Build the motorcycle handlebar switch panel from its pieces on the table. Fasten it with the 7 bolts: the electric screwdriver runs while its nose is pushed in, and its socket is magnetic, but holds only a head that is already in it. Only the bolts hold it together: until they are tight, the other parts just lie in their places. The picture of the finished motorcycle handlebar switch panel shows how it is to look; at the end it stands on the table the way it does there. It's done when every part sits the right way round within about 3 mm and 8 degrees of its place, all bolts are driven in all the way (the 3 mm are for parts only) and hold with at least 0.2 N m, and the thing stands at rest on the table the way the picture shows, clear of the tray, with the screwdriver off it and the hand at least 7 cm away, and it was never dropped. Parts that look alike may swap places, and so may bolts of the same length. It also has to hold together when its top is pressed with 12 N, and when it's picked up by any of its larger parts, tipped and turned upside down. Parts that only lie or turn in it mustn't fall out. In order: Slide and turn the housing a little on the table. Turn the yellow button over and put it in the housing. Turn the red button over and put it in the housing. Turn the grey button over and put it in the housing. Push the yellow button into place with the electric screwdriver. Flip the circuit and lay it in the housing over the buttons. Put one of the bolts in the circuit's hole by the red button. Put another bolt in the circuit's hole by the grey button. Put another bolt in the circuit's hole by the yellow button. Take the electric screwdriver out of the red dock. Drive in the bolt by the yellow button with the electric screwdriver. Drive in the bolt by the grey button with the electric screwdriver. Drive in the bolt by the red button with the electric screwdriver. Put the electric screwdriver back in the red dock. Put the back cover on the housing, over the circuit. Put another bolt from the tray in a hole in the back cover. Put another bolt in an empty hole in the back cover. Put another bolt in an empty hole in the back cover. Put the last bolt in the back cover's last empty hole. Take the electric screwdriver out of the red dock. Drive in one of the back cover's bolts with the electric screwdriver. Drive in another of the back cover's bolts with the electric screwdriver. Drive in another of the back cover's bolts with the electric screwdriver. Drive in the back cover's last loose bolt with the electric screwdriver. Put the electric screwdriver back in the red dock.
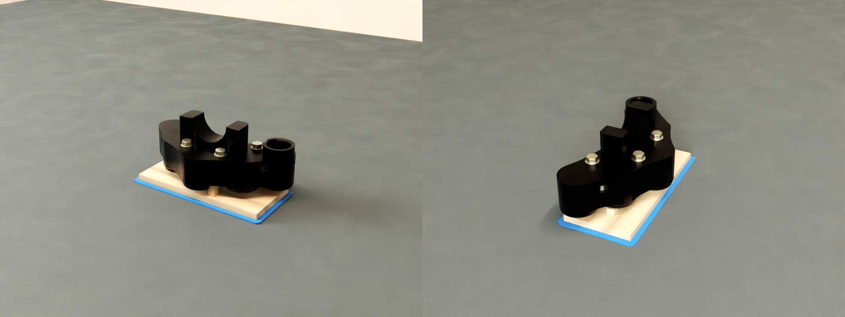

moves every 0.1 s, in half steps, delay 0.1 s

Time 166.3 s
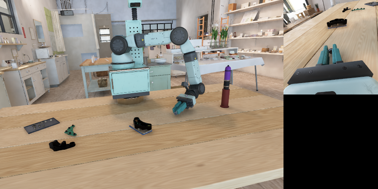C518 R538594458432532434430501572016e553498509

hold
hold
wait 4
R500500500500500500518
hold
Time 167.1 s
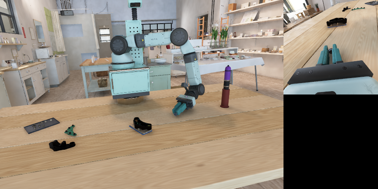C518 R538595458432532434430501572016e553499509

hold
hold
R500496500502500499500
R501486502504500498500
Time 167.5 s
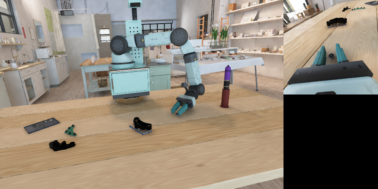C518 R538595458433532434430501572034e553498509

R501478502511500491500
R503480503525500477500
R505488502535500464500
R505496502541500457500
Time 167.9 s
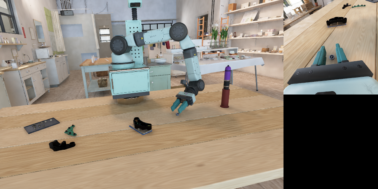C518 R539591459437547438430500571034e549484504

R507502506544500456500
R507504506545500457500
R508504508544500456500
R508504510544500456500
